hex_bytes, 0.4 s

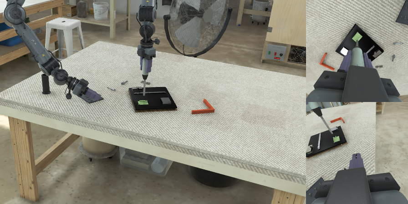R -238 795 1600, 89 45 -6, -7 0 -100, 2. L -1 677 1729, 0 100 -1, -66 1 75, 35. Base. Camera 1663, 3 45 89, 100 -6 0

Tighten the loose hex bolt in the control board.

800800800800800800FF771881D8098027E2800FED800800800
